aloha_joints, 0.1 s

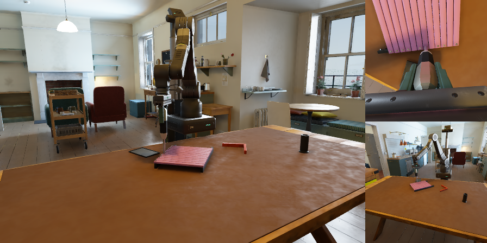R joints 41 41 84 0 55 -83, 403 -387 201, 1 -1 -100, 67 -75 1, 33. Torso joints 490. Base. Camera 1463 -921 415, -84 51 -19, 52 85 -1
[0.716, 0.709, 1.463, 0.000, 0.965, -1.444, 0.30, 0.490, 0.000, 0.000, 0.000]

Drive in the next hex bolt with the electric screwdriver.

[0.716, 0.714, 1.465, 0.002, 0.961, -1.444, 0.00, 0.490, 0.000, 0.000, 0.000]
